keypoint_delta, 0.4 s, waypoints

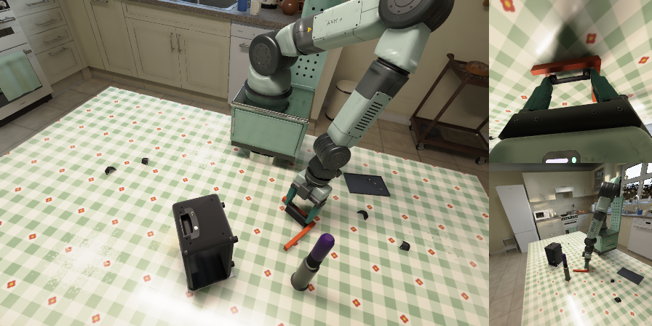R 222 606 429, -14 98 -12, 66 0 -75, 74. Camera 651, 6 70 71, 100 -9 0

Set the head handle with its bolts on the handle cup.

R427374452514501517494504513
